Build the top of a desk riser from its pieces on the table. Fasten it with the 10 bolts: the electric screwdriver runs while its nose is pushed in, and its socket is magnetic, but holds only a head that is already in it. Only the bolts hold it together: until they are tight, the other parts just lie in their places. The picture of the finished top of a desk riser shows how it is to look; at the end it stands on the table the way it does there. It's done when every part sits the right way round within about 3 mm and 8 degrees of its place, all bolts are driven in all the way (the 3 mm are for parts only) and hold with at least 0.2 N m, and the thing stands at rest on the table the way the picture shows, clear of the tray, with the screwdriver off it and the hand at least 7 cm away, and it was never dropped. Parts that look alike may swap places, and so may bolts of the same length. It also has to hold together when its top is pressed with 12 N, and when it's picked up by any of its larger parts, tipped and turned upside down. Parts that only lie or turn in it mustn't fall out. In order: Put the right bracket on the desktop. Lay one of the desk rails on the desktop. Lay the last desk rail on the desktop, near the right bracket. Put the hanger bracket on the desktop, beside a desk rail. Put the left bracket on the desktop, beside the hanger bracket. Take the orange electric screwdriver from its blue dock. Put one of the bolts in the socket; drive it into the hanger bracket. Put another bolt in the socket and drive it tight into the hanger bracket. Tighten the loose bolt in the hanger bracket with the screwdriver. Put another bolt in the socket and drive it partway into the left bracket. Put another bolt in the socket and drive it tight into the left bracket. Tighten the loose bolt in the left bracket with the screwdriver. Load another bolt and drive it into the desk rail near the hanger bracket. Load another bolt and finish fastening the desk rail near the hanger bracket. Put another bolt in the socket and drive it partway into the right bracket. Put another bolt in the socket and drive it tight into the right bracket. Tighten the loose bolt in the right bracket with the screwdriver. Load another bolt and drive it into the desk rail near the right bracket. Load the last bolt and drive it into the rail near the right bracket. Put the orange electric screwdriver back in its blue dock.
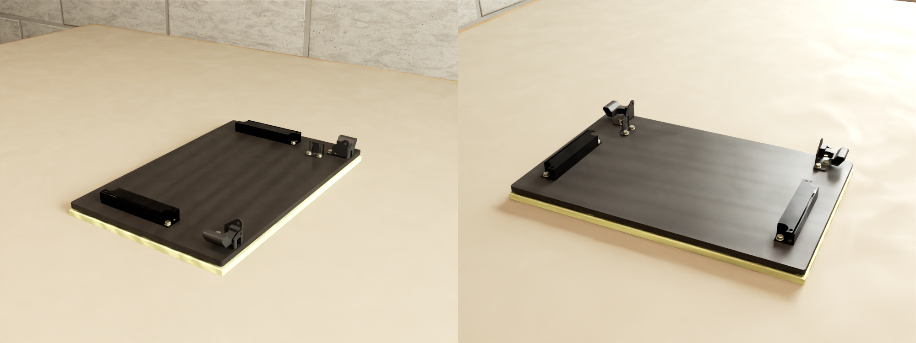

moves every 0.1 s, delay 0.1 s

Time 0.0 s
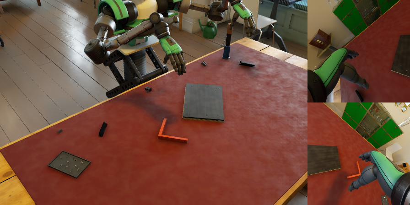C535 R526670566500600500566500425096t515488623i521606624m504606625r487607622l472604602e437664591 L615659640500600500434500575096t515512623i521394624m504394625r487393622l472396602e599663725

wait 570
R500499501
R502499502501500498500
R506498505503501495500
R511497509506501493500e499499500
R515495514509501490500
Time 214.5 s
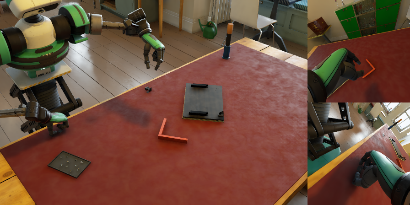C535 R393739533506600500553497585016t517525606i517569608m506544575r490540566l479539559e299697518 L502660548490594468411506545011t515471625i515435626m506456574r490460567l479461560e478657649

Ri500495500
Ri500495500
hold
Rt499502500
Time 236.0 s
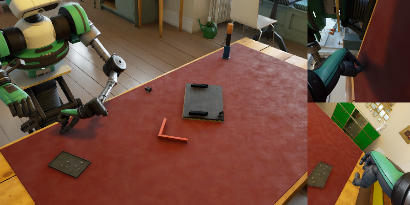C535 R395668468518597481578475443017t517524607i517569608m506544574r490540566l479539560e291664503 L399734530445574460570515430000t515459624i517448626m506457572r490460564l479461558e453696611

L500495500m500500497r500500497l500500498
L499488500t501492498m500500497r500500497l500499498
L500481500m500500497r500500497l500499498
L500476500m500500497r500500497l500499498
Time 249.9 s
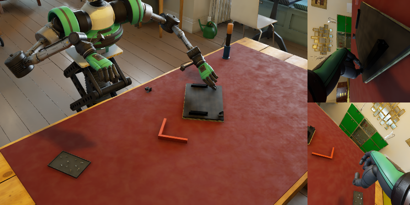C535 R459668525518597481578475443017t517524607i517569608m506544574r490540566l479539560e356664560 L586730618566573484508514599001t515465625i516441625m506456573r490460565l479461558e528682727

L498496500m500500501
L496490501
L493482502r500500501
L491477502
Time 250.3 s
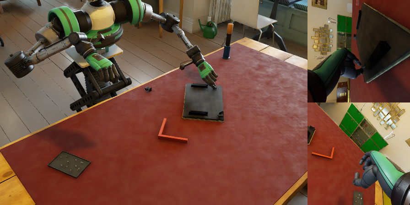C535 R459668525517597481578475443017t517524607i517569608m506544574r490540566l479539560e356665560 L584726618566573484509514599002t515465625i516441625m506456574r490460566l479461559e529680728

L492478502
L494483501
L497490501
L498495500
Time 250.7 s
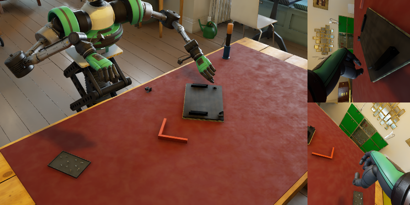C535 R459668525518597481578475443017t517524607i517569608m506544574r490540566l479539560e356664560 L582719618566573484508514599002t515465625i516441625m506456574r490460566l479461559e529677730

hold
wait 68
Rt500499502i499502504
Rt500492510i498511512
Rt501480517i498524517
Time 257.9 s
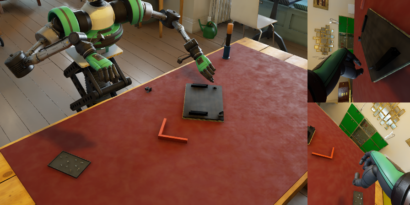C535 R459668525518597481578475443019t517523608i516571611m506544574r490540566l479539560e356664560 L582719618566573484508514599002t515465625i516441625m506456574r490460566l479461559e529677730

Rt501471514i499531511
Rt500473506i501520503
Rt498484500i501511498
Rt497493499
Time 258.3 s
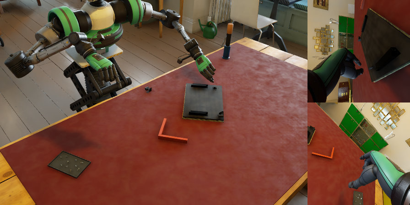C535 R459668525518597481578475443065t518492624i515602625m506544574r490540566l479539560e356664560 L582719618566573484508514599002t515465625i516441625m506456574r490460566l479461559e529677730

Rt498497499
hold
hold
R501501504499497500500t500509501i500494501 L499495500500499501500
R503505510497492499500t500515502i500489501 L496487499499497504500
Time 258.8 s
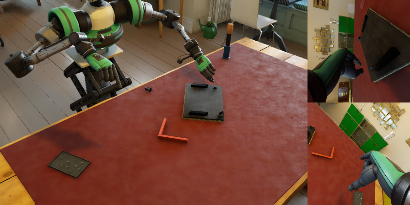C535 R459668525518597481578475443070t515488623i515603625m506544574r490540566l479539560e356664560 L582719618566573484508514599002t515465625i516441625m506456574r490460566l479461559e529677730

R505508516495487498500t500516501i500489500 L491476498497494508500
R505510519494484498500t500513500 L487465497495492512500
R506511521494482498500t500511500i500493499 L485459497494490514500
R506512521494481498500t500513500i500489500 L484457497494490515500
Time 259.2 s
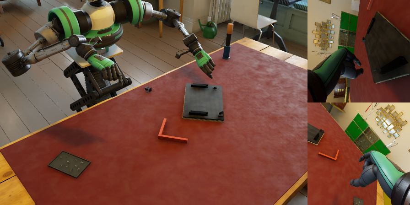C535 R461671531523595478586470458046t516505625i515590625m506544574r490540566l479539560e351664562 L578710618559579485499519598002t515465625i516441625m506456574r490460566l479461559e530674730

R507513521494481498500t500505500i500487500 L484458497494490515500
R507512521493481498500t500503500i500495500 L485458498494490515500
R507512520493482498500t500502500i500496500 L484458497495489515500e507496489
R506512520494482498500 L484456497495490515500
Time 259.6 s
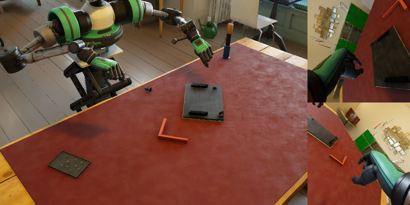C535 R464676540531592476593465486031t516515625i515578625m506544574r490540566l479539560e346661565 L571693617543589485480525595002t515465625i516441625m506456574r490460566l479461559e532672729

R506512520494481498500t500498500i500499500 L484457497494490515500
R506512521494481498500t500504499i500495499m500500499r500500499l500500499 L484459498494490515500
R507512521494481497500t500509499i501490499m500500497r500500497l500500497 L487465498495491513500
R507512521494481498500t500512498i501488498l501500497 L491474498497494510500
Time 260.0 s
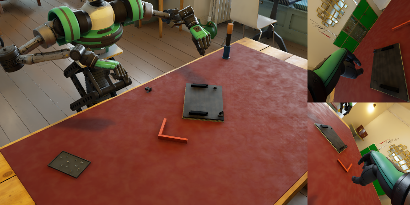C535 R467681548540589477592463515029t515516624i515576625m506544574r490540566l479539559e344661566 L563676615525595482461527588002t515465625i516441625m506456574r490460566l479461559e535671722

R507512520494482498500t499499501i499504501m500500501r500500501l500500501 L495485499498496506500
R507512520494482498500i499508501l500500502
R507512521493481498500t500493501
R507511521493481498500t500497500l500500501 L500500500
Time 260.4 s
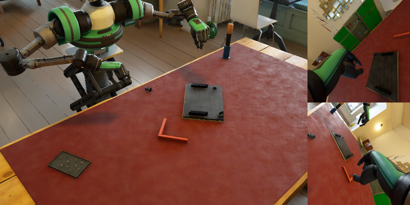C535 R470686557548585481583462541023t515521625i515573625m506544573r490540565l479539559e346666566 L561668615517597480452526584002t515465625i516441625m506456574r490460566l479461559e537671718

R507512520493481498500
R507512519494481498500
R507512520494482498500
R507511520493482498500
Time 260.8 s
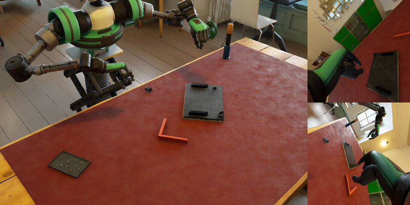C535 R473691566555582487567465566027t515518625i515576625m506544574r490540566l479539559e351675566 L561668615517596480452526584002t515465625i516441625m506456574r490460566l479461559e537671718

R507511520493481498500
R507512520494481498500
R507512520494482498500
R507512520493482498500
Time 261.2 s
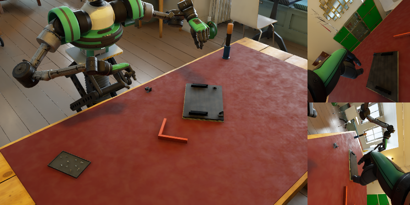C535 R477696574561579494546471584027t515518625i515576625m506544574r490540566l479539559e359682566 L561668615517596480453526584002t515465625i516441625m506456574r490460566l479461559e537671718

R507512520493482499500
R507512520493481499500e522508497
R507511519494482498500
R507511520494482498500
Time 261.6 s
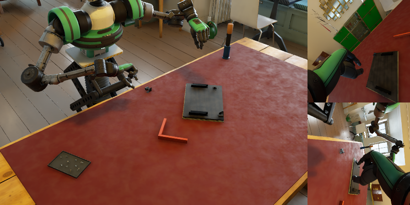C535 R480701583563578503521479595027t515518625i515576625m506544574r490540566l479539559e367687565 L561668615517596480453526584002t515465625i516441625m506456574r490460566l479461559e537671718

R507511520493482498500
R508511520493481498500
R508511519493481498500
R508511520494482499500
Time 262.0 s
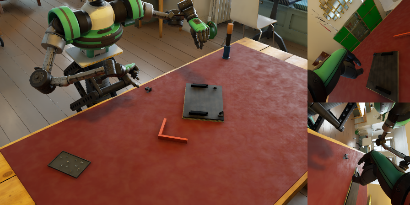C535 R483706592563576512494488599027t515518625i515576625m506544574r490540566l479539559e377690565 L561668615517596480453526584002t515465625i516441625m506456574r490460566l479461559e537671718

R508511520493482499500
R508511520493482498500
R507511520493482498500
R507511520493482498500
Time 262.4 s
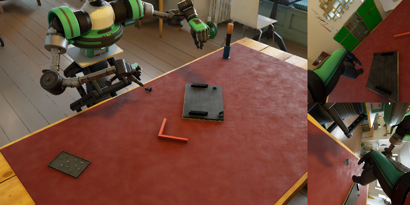C535 R486711600561576522468498595027t515518625i515576625m506544574r490540566l479539559e388692565 L561668615517596480453526584002t515465625i516441625m506456574r490460566l479461559e537671718

R507511520494482498500
R508511520494482499500
R508511520493481499500
R508511520493481498500
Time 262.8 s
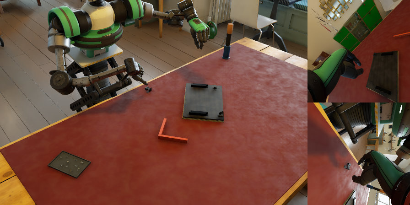C535 R489716609556577530445508583027t515518625i515576625m506544574r490540566l479539559e399693567 L561668615517596480453526584002t515465625i516441625m506456574r490460566l479461559e537671718

R507510519494483498500
R506508516495486498500
R504505510496491499500
hold
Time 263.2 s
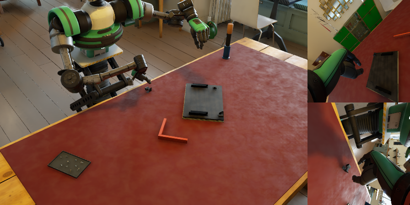C535 R492720617550579536426516566027t515518625i515576625m506544574r490540566l479539559e409692570 L561668615517596480453526584002t515465625i516441625m506456574r490460566l479461559e537671718

R500500501
R500500500500500500500
hold
hold
R500499500
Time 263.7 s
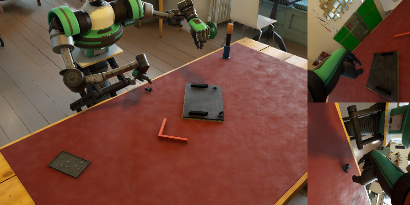C535 R493721618549579537424518563027t515518625i515576625m506544574r490540566l479539559e411692570 L561668615517596480453526584002t515465625i516441625m506456574r490460566l479461559e537671718

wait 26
R501506501
R504515503
R506521504e503503504
R506522504
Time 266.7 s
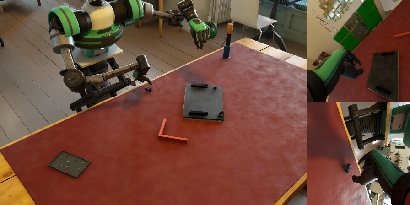C535 R493724618549579537424518563027t515518625i515576625m506544574r490540566l479539559e411693571 L561668615517596480453526584002t515465625i516441625m506456574r490460566l479461559e537671718

R505519504
R504515504
R502508502
hold
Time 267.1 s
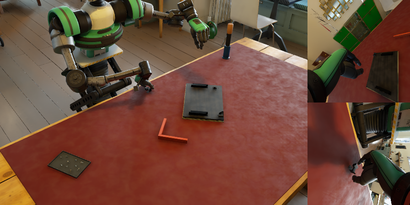C535 R496732620549579537424518563027t515518625i515576625m506544574r490540566l479539559e413694573 L561668615517596480453526584002t515465625i516441625m506456574r490460566l479461559e537671718

hold
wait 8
Rt500506500i500495500
hold
Rt500506500i500495500
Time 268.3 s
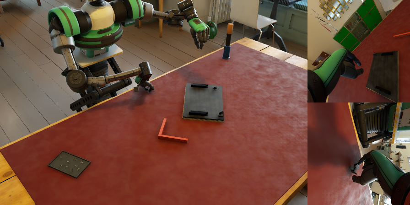C535 R496733620549579537424518563025t515519625i515575625m506544574r490540566l479539559e413694573 L561668615517596480453526584002t515465625i516441625m506456574r490460566l479461559e537671718

Rt500505500i500495500
Rt500504500i500495500
Rt500505500i500495500
Rt500503499i500497499
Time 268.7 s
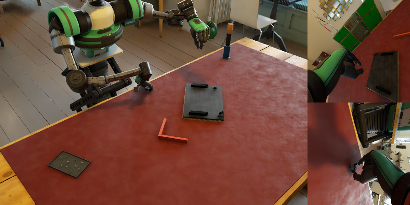C535 R496733620549579537424518563016t515525625i515569626m506544574r490540566l479539559e413694573 L561668615517596480453526584002t515465625i516441625m506456574r490460566l479461559e537671718

Rt501507498i501493498m500500497r500500497l500500498
hold
Rt501508498i501492498m500500497r500500497l501500497
R500497500m500500497r500500497
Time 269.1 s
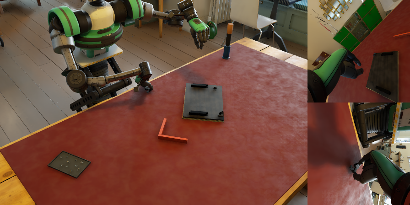C535 R496733620549579537424518563015t515526624i515568625m506544572r490540564l479539558e413694573 L561668615517596480453526584002t515465625i516441625m506456574r490460566l479461559e537671718

R500490500m500500497l501501498
R500482501m500500497r500500497l500500498
R500476501m500500497r500500497l500500498
R500476500m500500497l500500498
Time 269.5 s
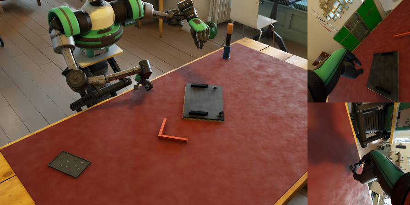C535 R496729620549579537424518563014t515526624i515568625m507544568r491540561l479540555e413693573 L561668615517596480453526584002t515465625i516441625m506456574r490460566l479461559e537671718

R500479500r499501498
R499486500t500507499i501493499m500501498l500501499
R499493501l500501499
Rt500508499r500502499
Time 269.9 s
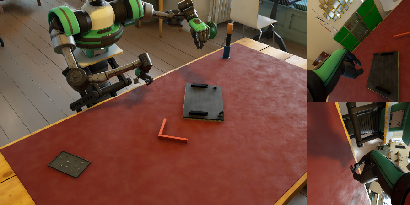C535 R496720620549579537424518563015t515526624i515568625m507544565r490541558l479540553e415691571 L561668615517596480453526584002t515465625i516441625m506456574r490460566l479461559e537671718

Rl500501499
hold
hold
R500500500
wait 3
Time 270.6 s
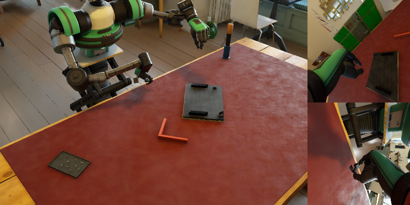C535 R496720620549579537424518563015t515527625i516568625m507545564r490543557l478541552e415691571 L561668615517596480453526584002t515465625i516441625m506456574r490460566l479461559e537671718

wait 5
B502506500
B507517500
B513531500
B517542500
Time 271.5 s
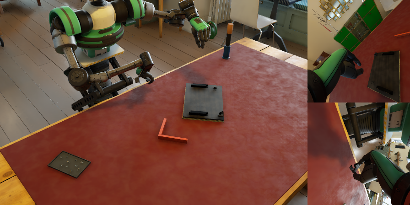C535 R499720622549579537424518563015t515527625i516568625m507545564r490543557l478541552e418691572 L564667616518596480453526584002t515465625i516441625m506456574r490460566l479461559e540671719

B520551500
B522557500
B523559500
B523557500
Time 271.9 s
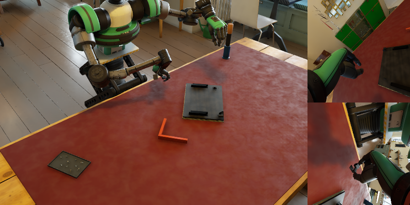C535 R522720630549579537424518563015t515527625i516568625m507545564r490543557l478541552e438691580 L587668624517596480453526584002t515465625i516441625m506456574r490460566l479461559e560671726

B521552500
Rt501508498 B518544500
B513533500
B508521500
